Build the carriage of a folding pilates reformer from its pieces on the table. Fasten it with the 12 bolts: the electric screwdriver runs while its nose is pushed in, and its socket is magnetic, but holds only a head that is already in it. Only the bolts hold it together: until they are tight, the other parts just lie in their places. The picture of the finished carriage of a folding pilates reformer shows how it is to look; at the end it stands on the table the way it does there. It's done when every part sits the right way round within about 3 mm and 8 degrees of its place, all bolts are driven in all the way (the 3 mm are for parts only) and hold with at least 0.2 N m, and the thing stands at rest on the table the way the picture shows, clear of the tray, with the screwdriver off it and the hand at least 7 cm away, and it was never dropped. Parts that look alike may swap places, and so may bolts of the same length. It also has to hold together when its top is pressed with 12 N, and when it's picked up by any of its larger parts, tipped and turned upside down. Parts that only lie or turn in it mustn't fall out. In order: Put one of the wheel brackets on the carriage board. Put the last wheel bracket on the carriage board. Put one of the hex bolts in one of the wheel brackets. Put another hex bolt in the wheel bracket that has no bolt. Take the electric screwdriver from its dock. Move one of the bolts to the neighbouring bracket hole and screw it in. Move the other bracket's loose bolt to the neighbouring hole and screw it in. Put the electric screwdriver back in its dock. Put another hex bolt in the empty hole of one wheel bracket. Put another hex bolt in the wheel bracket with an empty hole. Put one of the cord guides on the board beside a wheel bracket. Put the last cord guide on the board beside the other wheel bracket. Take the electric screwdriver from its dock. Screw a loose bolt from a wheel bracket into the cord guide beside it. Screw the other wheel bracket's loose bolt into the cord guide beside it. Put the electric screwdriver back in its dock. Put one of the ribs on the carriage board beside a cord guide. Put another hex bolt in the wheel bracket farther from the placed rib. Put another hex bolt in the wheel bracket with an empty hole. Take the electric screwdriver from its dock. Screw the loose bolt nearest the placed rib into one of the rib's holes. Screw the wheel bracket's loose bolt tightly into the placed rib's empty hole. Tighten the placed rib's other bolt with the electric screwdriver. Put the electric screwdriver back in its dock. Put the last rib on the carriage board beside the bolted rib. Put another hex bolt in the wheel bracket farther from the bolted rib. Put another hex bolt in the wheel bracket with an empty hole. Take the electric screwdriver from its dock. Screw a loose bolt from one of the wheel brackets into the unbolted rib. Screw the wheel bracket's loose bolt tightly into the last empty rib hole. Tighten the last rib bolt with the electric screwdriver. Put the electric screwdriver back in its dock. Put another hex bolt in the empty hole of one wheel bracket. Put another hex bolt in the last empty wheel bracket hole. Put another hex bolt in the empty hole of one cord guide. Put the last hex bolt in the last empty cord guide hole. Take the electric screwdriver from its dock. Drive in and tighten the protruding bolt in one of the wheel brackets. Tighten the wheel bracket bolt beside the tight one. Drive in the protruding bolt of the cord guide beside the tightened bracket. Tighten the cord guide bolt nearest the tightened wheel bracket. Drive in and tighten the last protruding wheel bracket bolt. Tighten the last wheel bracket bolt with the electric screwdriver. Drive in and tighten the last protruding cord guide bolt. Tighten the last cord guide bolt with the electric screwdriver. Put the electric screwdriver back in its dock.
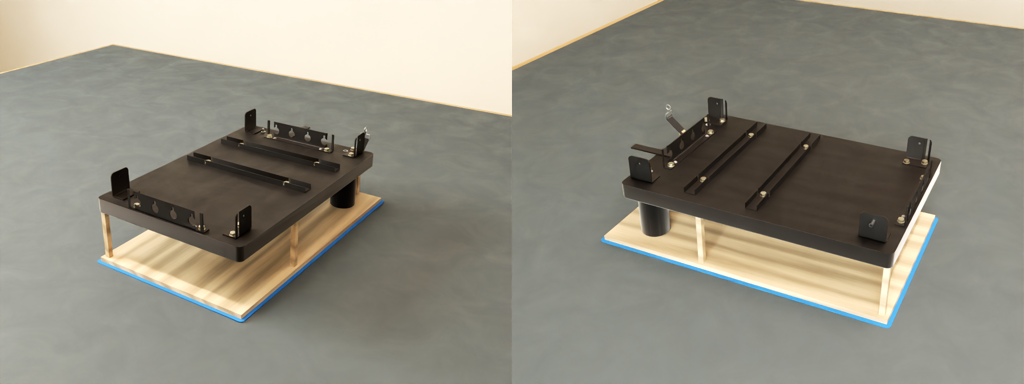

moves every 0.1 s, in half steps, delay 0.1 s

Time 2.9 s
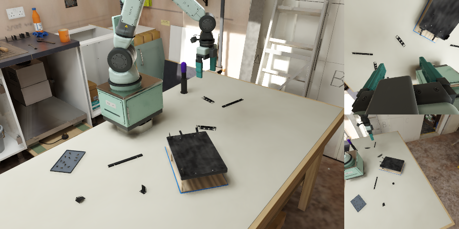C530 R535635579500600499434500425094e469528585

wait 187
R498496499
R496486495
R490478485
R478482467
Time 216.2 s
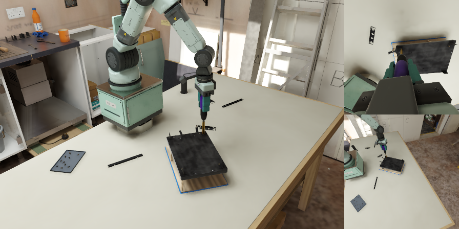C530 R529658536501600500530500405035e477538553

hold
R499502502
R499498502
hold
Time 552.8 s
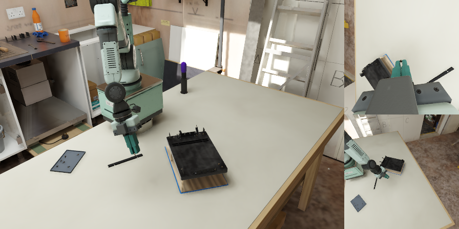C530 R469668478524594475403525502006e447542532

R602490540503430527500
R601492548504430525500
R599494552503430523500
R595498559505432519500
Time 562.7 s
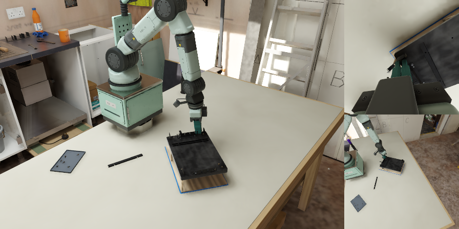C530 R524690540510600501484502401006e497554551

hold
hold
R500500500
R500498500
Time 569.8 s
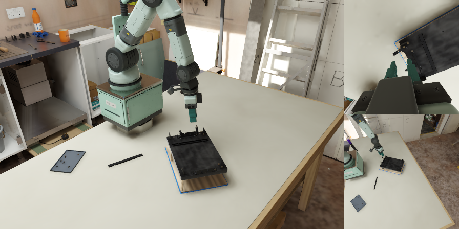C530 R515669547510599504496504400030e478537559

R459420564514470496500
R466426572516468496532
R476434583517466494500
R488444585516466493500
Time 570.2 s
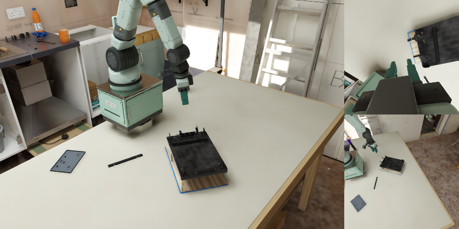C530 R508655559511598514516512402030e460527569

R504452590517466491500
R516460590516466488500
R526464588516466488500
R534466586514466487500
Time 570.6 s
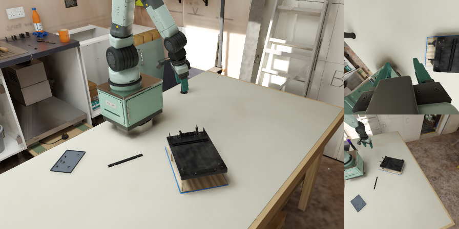C530 R508645577513595527540520411062e453525577

R539468585512466486500
R540468583510466487500
R542468584506464485500
R542470584504464484500
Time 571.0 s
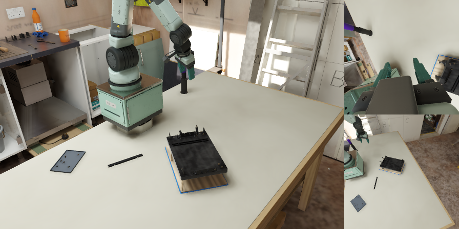C530 R516639595513592537563521425062e454524580

R540472583502466485500
R537474581499466486500
R535476584496466486500
R531478582494466487500
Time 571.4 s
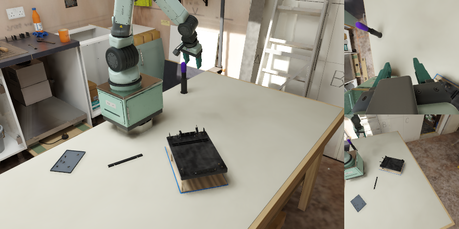C530 R524633612512591540581514444062e457525582

R530482584491466488500
R527486582488466489500
R521492584486466492500
R519496584483468493500
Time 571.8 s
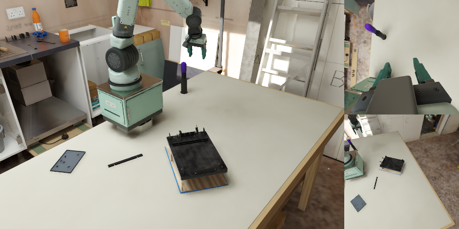C530 R530629630510593536594503465062e465527583

R514504584483468493500
R510510584482468495500
R505518584481468496500
R499526582480470498500
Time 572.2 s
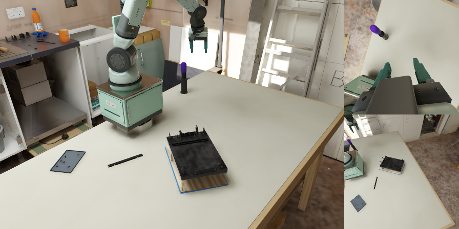C530 R532630648507596526599496488062e476531590

R492536583479468497500
R486542584479468500500
R477548581481470501500
R469556579481470501500
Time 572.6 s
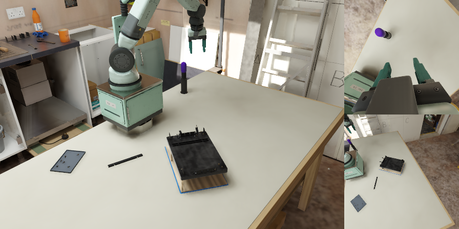C530 R530638665503599512599495512062e488539603

R459560576484470500500
R455560567487474502500
R448552558492478502500
R446538545495482501500
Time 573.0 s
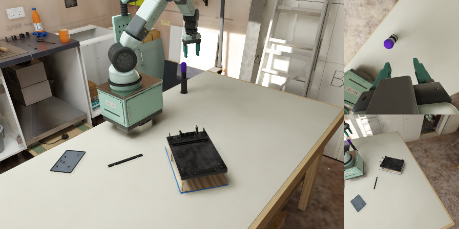C530 R521650680501600502595499532062e493547618

R454526532497488501500
R469522519500494500500
R481516510
R491506504500498500500
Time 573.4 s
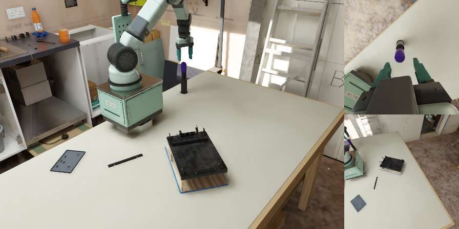C530 R513656686501600500592500539062e493549623

hold
hold
hold
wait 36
R500504500
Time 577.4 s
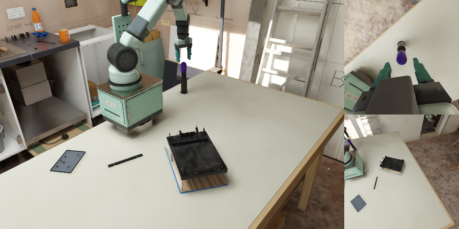C530 R512656686500600500592500540062e493549623

R500512500
R500522500
R500532500
R500540500
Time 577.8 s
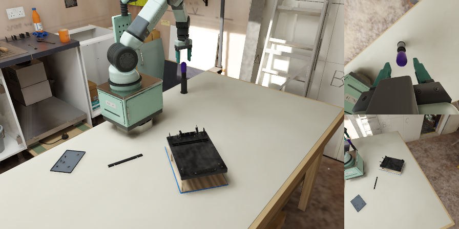C530 R512662686500600500592500539062e494551625

R500546500
R502548501
R500546500
R500540500
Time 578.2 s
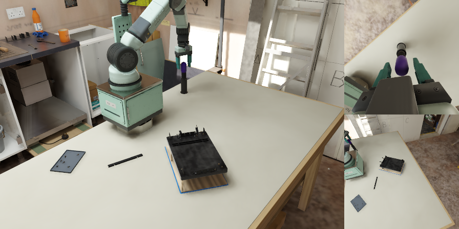C530 R512670686500600500592500540062e497556629

R500534500
R500526500500500500460
R500514500500500500460
R500504500500500500460
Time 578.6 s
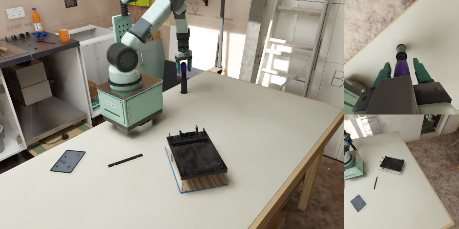C530 R512676686500600500592500540058e498559631

R500500500500500500460
R500500500500500500460
R500500500500500500490
R500500500500500500490
R500500500500500500490
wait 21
R500486500
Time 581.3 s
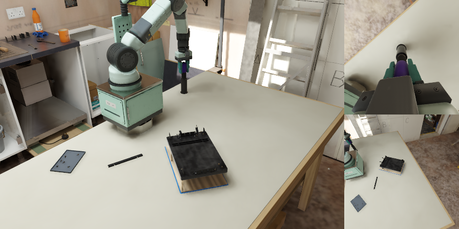C530 R512676686500600500592500540034e498559631

R500462500
R500432500
R500408500
R503398499
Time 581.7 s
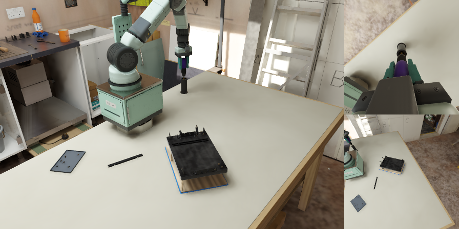C530 R512664686500600500592500540034e495553626

R502398497
R510414478
R522436453
R534462428
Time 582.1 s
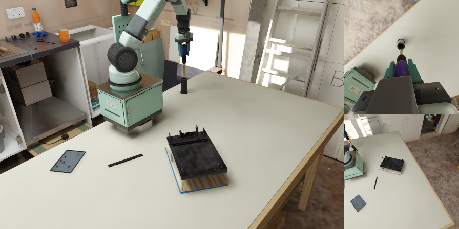C530 R516645680500600500592500540034e490544617

R541474413502500501500
R542482402502506501500
R541486399502518501500
R538488397499530502500
